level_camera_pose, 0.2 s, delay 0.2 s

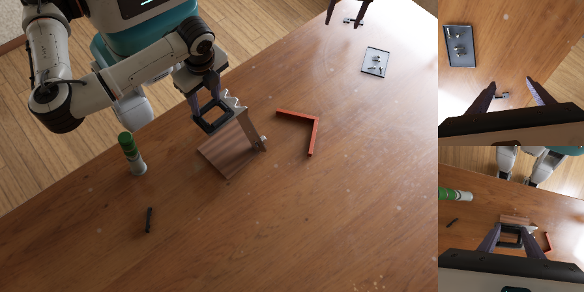R -37 863 571, 4 100 4, 74 -6 67, 57. L 421 1024 1009, 0 100 0, -98 0 19, 86. Base. Camera 1828, 0 89 46, 100 0 0
R491716393504600504574494567057 L605756502500600500402500519086 B500500500

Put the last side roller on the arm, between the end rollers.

R491717393502600502574497567053
